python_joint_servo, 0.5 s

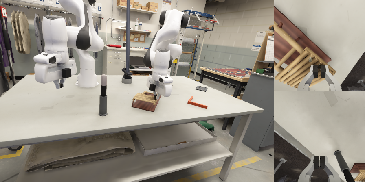R joints -30 12 14 129 -4 39 -66, 577 -506 171, 0 1 -100, -80 60 1, 3. L joints 29 31 5 117 -6 33 -42, 550 18 79, 0 1 -100, 99 16 0, 5. Camera 1292 -425 406, -87 36 -33, 35 93 10
right.servo_j([-0.521, 0.216, 0.243, 2.253, -0.076, 0.684, -1.153])
right.gripper.move(0.003)
left.servo_j([0.514, 0.535, 0.093, 2.036, -0.097, 0.572, -0.732])
left.gripper.move(0.005)

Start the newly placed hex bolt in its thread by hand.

right.servo_j([-0.519, 0.216, 0.242, 2.253, -0.083, 0.684, -1.149])
right.gripper.move(0.006)
left.servo_j([0.302, 0.561, 0.300, 2.031, -0.297, 0.590, -1.745])
left.gripper.move(0.006)
